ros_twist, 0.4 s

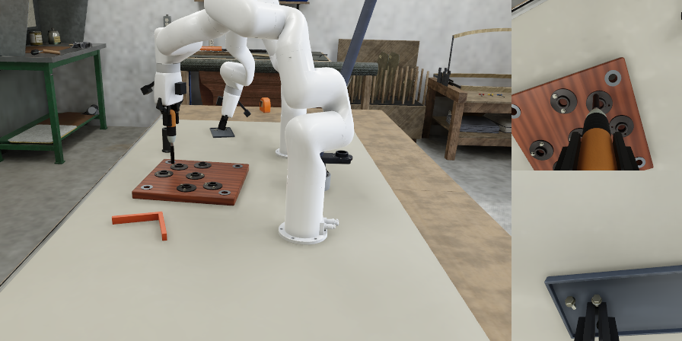R 360 -650 31, 29 3 -96, -11 99 0, 3. L 476 -77 198, 0 -1 -100, -41 -91 1, 31. Camera 164 1414 565, 2 -94 -34, -100 -3 2

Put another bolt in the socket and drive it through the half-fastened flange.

right_twist: {linear: {x: 0.001, y: 0.000, z: 0.013}, angular: {x: 0.00, y: 0.00, z: 0.00}}
right_gripper: {position: 0.000}
left_twist: {linear: {x: 0.000, y: 0.001, z: -0.008}, angular: {x: 0.00, y: 0.00, z: 0.00}}
left_gripper: {position: 0.020}
